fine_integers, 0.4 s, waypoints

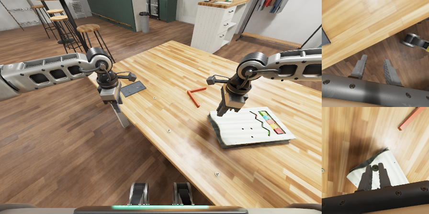R 403 -251 102, 1 0 -100, 97 -25 1, 16. L 436 186 100, -1 0 -100, -100 -10 1, 40. Base. Head 0 50. Camera 117 0 473, 64 0 -77, 0 -100 0
40254,-25150,10234,24838,19194,152,1578,43650,18599,9990,23218,-21087,-129,3979,0,0,0,3,8719

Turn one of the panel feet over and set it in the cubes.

39000,-27013,10219,25313,18657,28,0,44423,16463,10043,22777,-21646,-47,3979,22,-7,-2222,11,8702
